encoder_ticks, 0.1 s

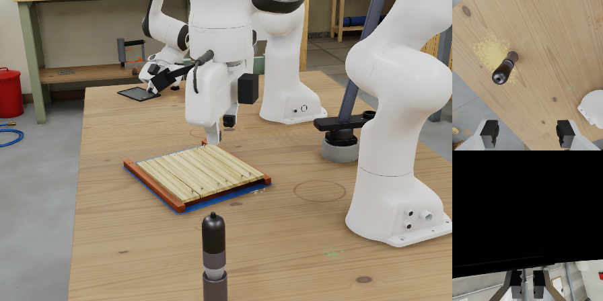R joints -30 37 -21 124 79 62 34, 460 -677 24, 56 50 -67, -58 81 12, 11. L joints -7 -23 -17 142 -7 61 -50, 438 542 330, 0 0 -100, -50 -86 0, 60. Camera 587 1299 625, -18 -90 -40, -98 21 -2
1707,2466,1810,3456,2950,2757,2431,11,1964,1785,1852,3663,1963,2738,1483,60

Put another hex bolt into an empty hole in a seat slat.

1706,2471,1809,3446,2943,2761,2439,11,1964,1785,1852,3663,1963,2737,1483,60
